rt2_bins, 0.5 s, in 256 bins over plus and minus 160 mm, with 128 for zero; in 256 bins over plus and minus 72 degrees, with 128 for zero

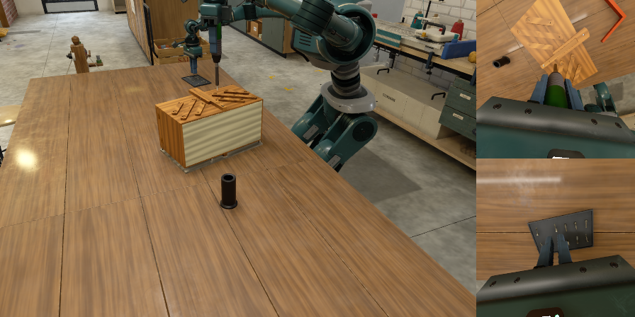R 538 -410 820, 0 3 -100, 46 -89 -3, 10. L 458 263 1106, 0 0 -100, -34 -94 0, 31. Base. Camera 505 1301 1373, -9 -84 -53, -99 11 0

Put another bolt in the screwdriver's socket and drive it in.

0 134 111 103 125 129 126 232 130 144 110 128 128 128 252 128 128 128
